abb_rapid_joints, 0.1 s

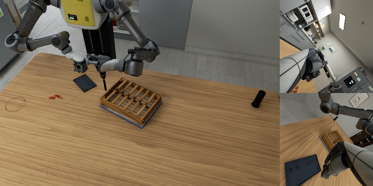R joints 59 24 -67 124 49 -72 10, 466 131 877, 21 -2 -98, 0 100 -2, 0, tips 18 41 122, 19 60 124, 7 47 80, -11 44 71. L joints 23 49 11 98 139 -70 36, 562 289 1122, -44 -88 16, -90 43 -8, 0, tips 25 -82 121, 26 -86 103, 5 -35 63, -12 -33 58. Torso joints 668. Base. Camera 1395 764 1816, -66 -18 -73, -25 97 -1
T_ROB_R: MoveAbsJ [59.1,23.6,-66.8,123.7,48.8,-72.2,10.1], vmax, fine, tool0;
T_ROB_R: g_MoveTo 0.0;
T_ROB_R: Set_thumb [18.1,41.1,122.5];
T_ROB_R: Set_index [19.2,60.1,124.0];
T_ROB_R: Set_middle [7.0,46.6,80.2];
T_ROB_R: Set_ring [-10.9,43.9,70.8];
T_ROB_L: MoveAbsJ [22.6,48.6,11.5,98.4,138.7,-70.3,36.4], vmax, fine, tool0;
T_ROB_L: g_MoveTo 0.0;
T_ROB_L: Set_thumb [24.9,-82.0,120.7];
T_ROB_L: Set_index [25.6,-85.8,102.8];
T_ROB_L: Set_middle [5.2,-34.9,63.2];
T_ROB_L: Set_ring [-12.1,-32.8,58.4];
Set_torso [667.6];
Set_base [0.0,0.0,0.0];

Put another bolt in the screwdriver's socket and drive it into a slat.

T_ROB_R: MoveAbsJ [62.6,25.1,-64.7,117.8,70.2,-67.1,-7.1], vmax, fine, tool0;
T_ROB_R: Set_thumb [17.9,40.9,122.5];
T_ROB_R: Set_index [18.5,60.0,124.2];
T_ROB_R: Set_middle [6.9,46.6,80.3];
T_ROB_R: Set_ring [-10.9,43.9,70.9];
T_ROB_L: MoveAbsJ [24.0,49.5,12.8,89.6,138.6,-74.4,32.3], vmax, fine, tool0;
T_ROB_L: Set_thumb [28.2,-95.3,109.7];
T_ROB_L: Set_index [24.8,-79.4,102.8];
T_ROB_L: Set_middle [5.2,-39.2,60.2];
T_ROB_L: Set_ring [-12.2,-35.0,55.4];
Set_base [0.0,-0.2,0.0];
